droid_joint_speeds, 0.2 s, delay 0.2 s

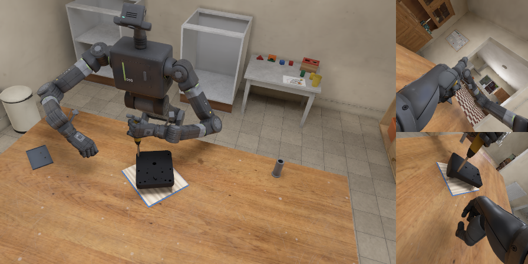R joints 62 33 -59 90 89 -75 -45, 478 -77 102, 0 0 -100, -1 100 0, 4, tips 18 34 107, 18 61 108, 6 43 74, -10 41 66, -21 39 59. L joints 9 37 -11 121 123 -42 16, 364 80 285, -32 -94 12, -94 29 -20, 0, tips 67 -94 79, 21 -34 67, 6 -30 60, -11 -26 55, -29 -43 71. Torso joints 266. Base. Camera 1317 625 1126, -75 -17 -65, -27 96 7

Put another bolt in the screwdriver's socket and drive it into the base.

[0.00, 0.00, 0.00, 0.00, 0.00, 0.00, 0.00, 0.96, 0.000, 0.000, 0.000, 0.000, 0.000, 0.000, 0.000, 0.000, 0.000, 0.000, 0.000, 0.000, 0.000, 0.000, 0.000, -0.01, 0.00, 0.02, -0.01, 0.02, -0.02, -0.01, 0.99, 0.000, 0.000, 0.000, 0.000, 0.000, 0.000, 0.000, 0.000, 0.000, 0.000, 0.000, 0.000, 0.000, 0.000, 0.000, 0.000, 0.000, 0.000, 0.00]
